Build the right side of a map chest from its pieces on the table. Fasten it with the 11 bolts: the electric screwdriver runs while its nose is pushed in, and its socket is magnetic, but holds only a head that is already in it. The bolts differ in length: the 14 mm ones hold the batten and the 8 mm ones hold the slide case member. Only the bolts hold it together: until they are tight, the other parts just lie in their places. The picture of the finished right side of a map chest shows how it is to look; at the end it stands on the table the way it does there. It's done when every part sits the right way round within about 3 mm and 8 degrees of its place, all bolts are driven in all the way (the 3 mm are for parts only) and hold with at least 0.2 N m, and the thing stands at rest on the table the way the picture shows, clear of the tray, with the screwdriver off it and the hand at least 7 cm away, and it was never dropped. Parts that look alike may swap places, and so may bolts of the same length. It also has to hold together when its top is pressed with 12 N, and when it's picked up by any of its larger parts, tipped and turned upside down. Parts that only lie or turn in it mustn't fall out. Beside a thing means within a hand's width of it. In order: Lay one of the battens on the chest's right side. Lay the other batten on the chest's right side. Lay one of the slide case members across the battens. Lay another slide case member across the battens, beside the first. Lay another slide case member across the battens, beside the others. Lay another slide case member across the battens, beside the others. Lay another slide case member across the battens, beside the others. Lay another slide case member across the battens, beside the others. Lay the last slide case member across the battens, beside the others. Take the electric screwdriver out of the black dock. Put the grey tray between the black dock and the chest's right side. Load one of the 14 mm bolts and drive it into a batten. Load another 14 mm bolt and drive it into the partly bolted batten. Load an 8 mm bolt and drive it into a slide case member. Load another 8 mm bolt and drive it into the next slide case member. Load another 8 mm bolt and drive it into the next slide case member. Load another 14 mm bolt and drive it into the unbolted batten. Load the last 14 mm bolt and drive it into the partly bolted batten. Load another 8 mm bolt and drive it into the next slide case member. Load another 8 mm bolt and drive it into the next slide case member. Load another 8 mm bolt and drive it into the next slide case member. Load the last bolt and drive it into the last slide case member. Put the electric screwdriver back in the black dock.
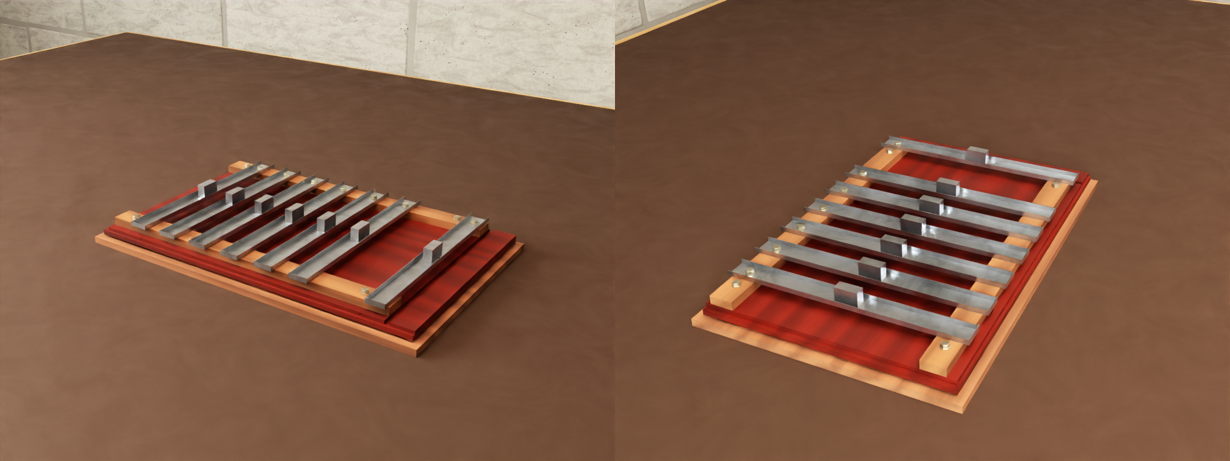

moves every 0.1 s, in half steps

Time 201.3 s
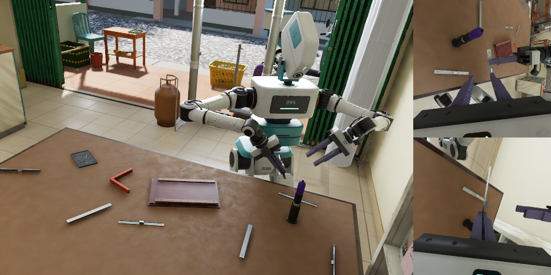C528 R609691551568573495572431493003e496643589 L635675553431572505428431507049e731643604

R508494501 L495498497500498503504
hold
L500500500500500500500
hold
L500502500500500500504
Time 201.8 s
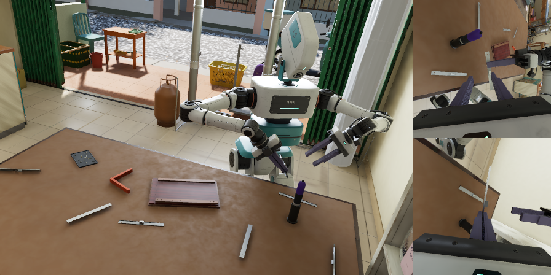C528 R610690551570571495571430495003e496643589 L634675553430571505429430506053e731643603

L501500502500500500497
hold
L500500500
L500500500500500500507
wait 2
B500500499
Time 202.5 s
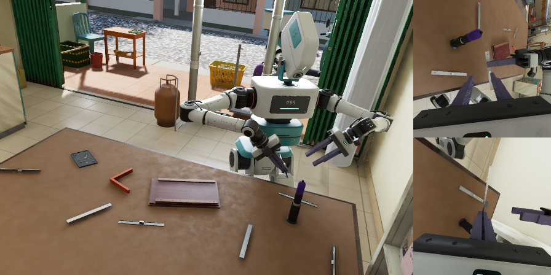C528 R610690551570571495571430495003e496643589 L634675553430571505429430506050e731643604

R497500500 L496500498500502500500 B500500495
R492500499500502500500 L490500498 B500500488
R482500500500506500500 L482500497500504500500 B500500480
R477500501499506498500 L479500497500506500500 B500500473
R477500504499506498500 L477500498500506500500 B500500467
